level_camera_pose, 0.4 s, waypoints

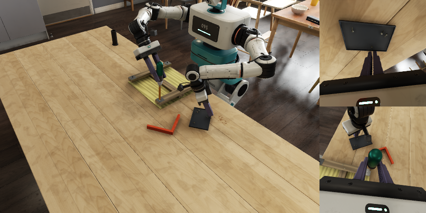R 0 640 959, 43 78 -45, -73 0 -69, 32. L 250 803 883, 42 91 -2, 5 0 100, 5. Base. Camera 839, 0 65 76, 100 1 0
R500660490543578455427500431032 L563701471542591498505500600005 B500500500

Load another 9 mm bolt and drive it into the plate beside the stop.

R500661490543578455427500431000 L562701471542591500501500600007
